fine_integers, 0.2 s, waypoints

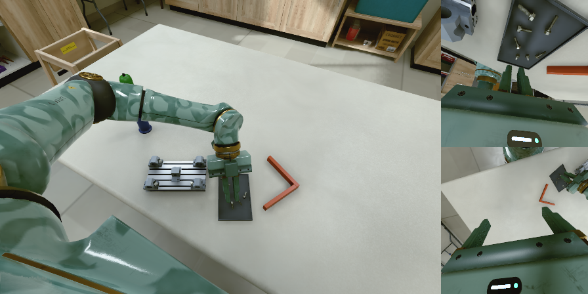R 369 -183 467, 1 0 -100, 0 100 0, 110. L 371 140 50, -46 -38 -80, 63 -77 1, 13. Base. Camera 132 38 604, 53 31 -79, 50 -87 0
36906,-18269,46743,-46,31336,48,11000,37083,13970,5021,26266,9380,-8741,1320,0,0,0

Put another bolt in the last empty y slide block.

36886,-18285,46744,-44,31336,44,11000,37024,13919,3935,26296,9328,-8761,1320,0,-3,0
